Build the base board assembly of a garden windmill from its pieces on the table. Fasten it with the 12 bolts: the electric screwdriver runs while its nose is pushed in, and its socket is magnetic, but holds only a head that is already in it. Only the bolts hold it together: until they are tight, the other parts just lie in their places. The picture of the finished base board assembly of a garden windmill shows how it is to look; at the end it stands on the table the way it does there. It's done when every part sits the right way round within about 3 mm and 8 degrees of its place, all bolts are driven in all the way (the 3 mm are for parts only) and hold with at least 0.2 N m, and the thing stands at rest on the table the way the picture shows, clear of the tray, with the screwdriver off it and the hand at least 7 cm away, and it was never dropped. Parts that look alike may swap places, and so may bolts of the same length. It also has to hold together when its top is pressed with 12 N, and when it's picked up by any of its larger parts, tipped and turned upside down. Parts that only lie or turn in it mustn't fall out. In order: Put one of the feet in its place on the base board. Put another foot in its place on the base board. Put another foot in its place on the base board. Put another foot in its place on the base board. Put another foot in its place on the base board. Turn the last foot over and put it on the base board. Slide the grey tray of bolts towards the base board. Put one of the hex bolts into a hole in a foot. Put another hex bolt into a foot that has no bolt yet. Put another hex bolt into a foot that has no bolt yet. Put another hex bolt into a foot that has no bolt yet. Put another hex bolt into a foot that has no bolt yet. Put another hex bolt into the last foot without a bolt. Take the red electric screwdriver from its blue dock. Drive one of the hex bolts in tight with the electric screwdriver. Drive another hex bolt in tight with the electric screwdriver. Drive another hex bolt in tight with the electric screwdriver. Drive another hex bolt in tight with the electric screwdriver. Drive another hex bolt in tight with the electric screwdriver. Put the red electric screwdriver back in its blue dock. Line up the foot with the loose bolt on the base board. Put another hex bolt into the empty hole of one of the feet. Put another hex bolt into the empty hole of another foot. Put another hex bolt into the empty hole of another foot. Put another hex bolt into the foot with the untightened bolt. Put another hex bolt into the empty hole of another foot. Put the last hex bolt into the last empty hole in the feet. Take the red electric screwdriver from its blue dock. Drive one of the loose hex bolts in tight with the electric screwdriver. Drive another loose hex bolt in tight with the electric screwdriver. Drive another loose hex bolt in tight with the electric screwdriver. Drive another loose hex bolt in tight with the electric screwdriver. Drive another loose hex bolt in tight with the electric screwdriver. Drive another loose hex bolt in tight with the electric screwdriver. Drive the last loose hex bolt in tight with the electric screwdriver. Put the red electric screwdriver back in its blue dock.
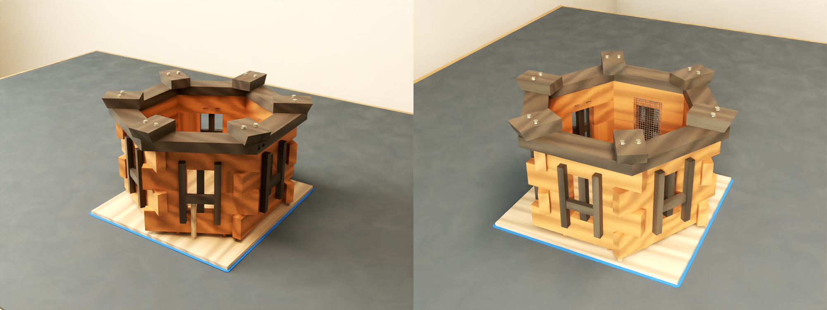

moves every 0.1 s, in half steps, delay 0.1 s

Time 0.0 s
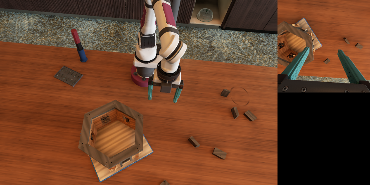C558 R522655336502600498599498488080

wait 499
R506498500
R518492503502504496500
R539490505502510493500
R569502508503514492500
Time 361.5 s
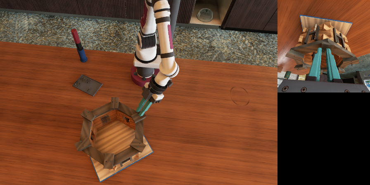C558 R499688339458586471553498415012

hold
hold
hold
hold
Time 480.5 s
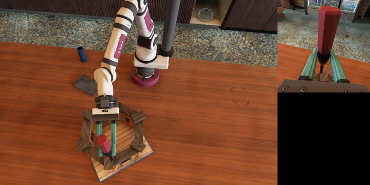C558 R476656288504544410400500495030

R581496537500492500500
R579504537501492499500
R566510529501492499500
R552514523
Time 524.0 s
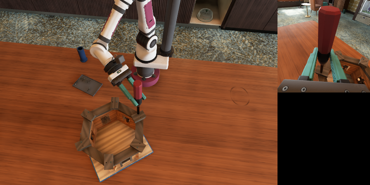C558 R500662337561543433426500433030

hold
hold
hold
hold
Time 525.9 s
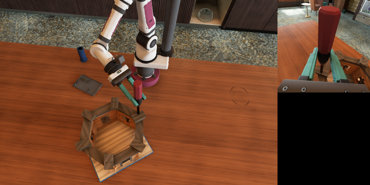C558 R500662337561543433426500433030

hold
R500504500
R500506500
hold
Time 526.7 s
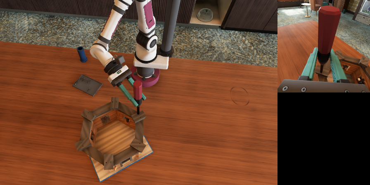C558 R500663337561543433426500433030

hold
hold
R500506500
hold
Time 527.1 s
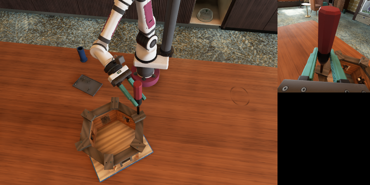C558 R500663337561543433426500433030

hold
hold
hold
hold
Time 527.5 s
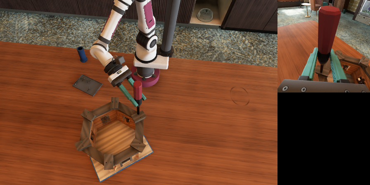C558 R500663337561543433426500433030

hold
R500506500
hold
hold
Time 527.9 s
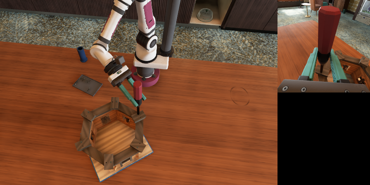C558 R500663337561543433426500433030

hold
hold
hold
R500506500
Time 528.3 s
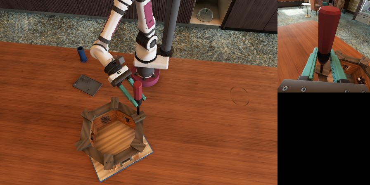C558 R500663337561543433426500433030

hold
hold
hold
hold
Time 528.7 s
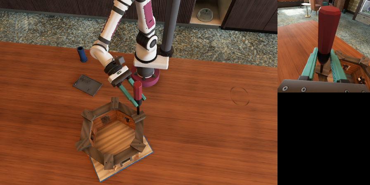C558 R500663337561543433426500433030

hold
R500506500
hold
hold
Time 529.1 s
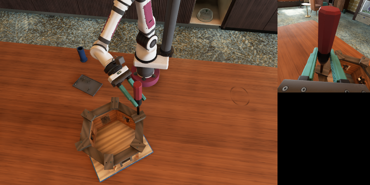C558 R500663337561543433426500433030

hold
hold
hold
R500506500
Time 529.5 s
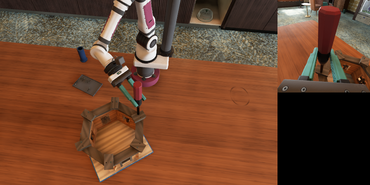C558 R500664337561543433426500433030

hold
hold
hold
R500506500
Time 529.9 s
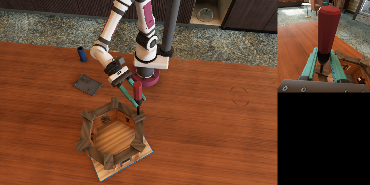C558 R500664337561543434427500432030

hold
hold
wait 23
R500500500
R500492500
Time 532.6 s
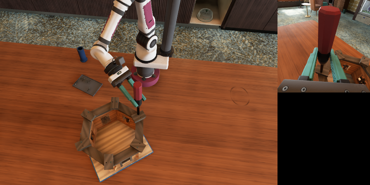C558 R500664337561543433426500433030

R500486500
R500482500
R494474505
R481472512
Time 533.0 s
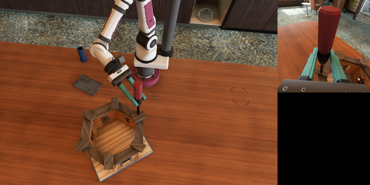C558 R500661337560544433426500433030

R462476520
R440482532
R431488540
R430496541503500500500
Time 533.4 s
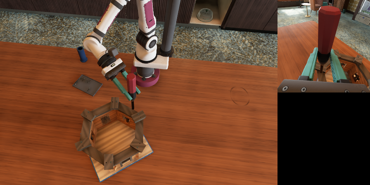C558 R491656343560543433426500433030

R439502533
R453508526
R468510518
R480510510
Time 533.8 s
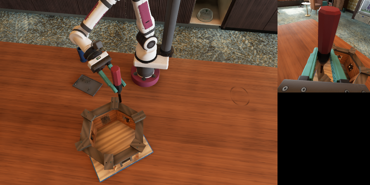C558 R480657349560544434426500433030

R488510505
R494508502
R499504501
hold
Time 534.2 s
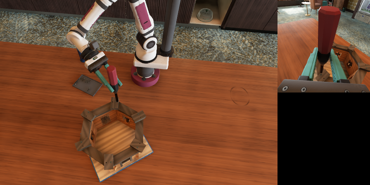C558 R477659351560544434426500433030

hold
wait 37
R497500503
R496502504
R496502504
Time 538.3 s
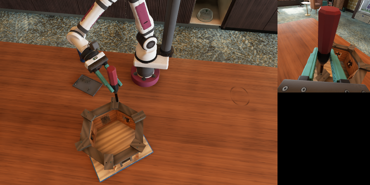C558 R477659351560544434426500433030

R496502504
R496502504
R497502503
R499502501
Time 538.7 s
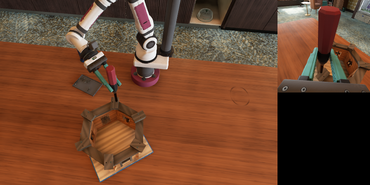C558 R476660352560544434426500433030

hold
R500500500
R500500500
hold
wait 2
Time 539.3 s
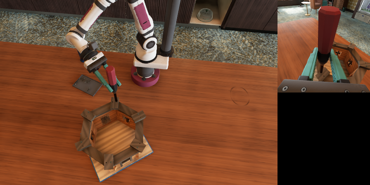C558 R476660352560544434426500433030

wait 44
R500502500
R500506500
R500508500
R500510500
R500508500
